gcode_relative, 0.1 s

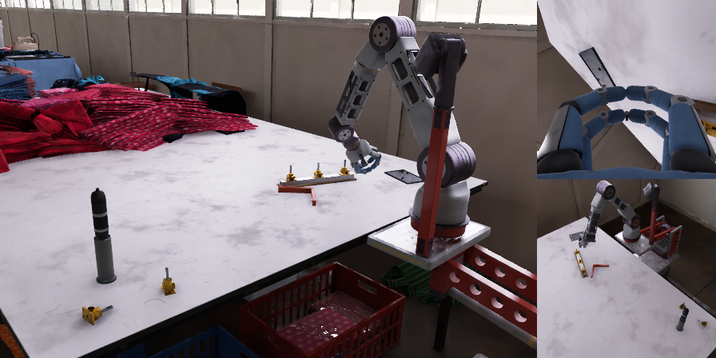R 726 -203 66, -4 -72 -69, 56 56 -62, 0, tips 18 -7 130, 18 7 130, -18 10 131, -18 -10 132. Base. Camera -363 1299 635, 70 -63 -33, -66 -75 2

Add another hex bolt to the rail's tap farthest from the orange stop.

G91 G1 X0.3 Y0.8 Z1.5 A-0.7 B2.7 C3.1 S0.0
